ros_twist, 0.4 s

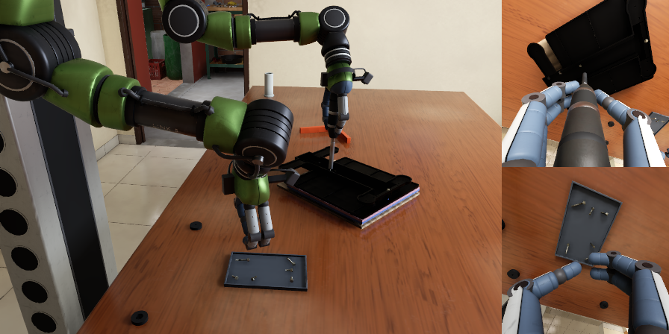R 384 -147 80, 0 0 -100, 50 -87 0, 10, tips 0 -14 129, 12 13 131, -12 13 131. L 524 237 164, 0 0 -100, 34 -94 0, 20, tips 0 19 145, 12 -17 146, -12 -19 146. Base. Camera 504 -751 511, -17 89 -42, 98 18 -2

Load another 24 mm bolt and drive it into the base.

right_twist: {linear: {x: 0.000, y: 0.000, z: 0.000}, angular: {x: 0.00, y: 0.00, z: 0.00}}
right_gripper: {position: 0.010}
right_thumb: {thumb_x: 0.000, thumb_y: 0.000, thumb_z: 0.000}
right_index: {index_x: 0.000, index_y: 0.000, index_z: 0.000}
right_middle: {middle_x: 0.000, middle_y: 0.000, middle_z: 0.000}
left_twist: {linear: {x: -0.001, y: 0.000, z: -0.015}, angular: {x: 0.00, y: 0.00, z: 0.00}}
left_gripper: {position: 0.005}
left_thumb: {thumb_x: 0.000, thumb_y: 0.000, thumb_z: 0.000}
left_index: {index_x: 0.000, index_y: 0.000, index_z: 0.000}
left_middle: {middle_x: 0.000, middle_y: 0.000, middle_z: 0.000}
cmd_vel: {linear: {x: 0.000, y: 0.000}, angular: {z: 0.000}}
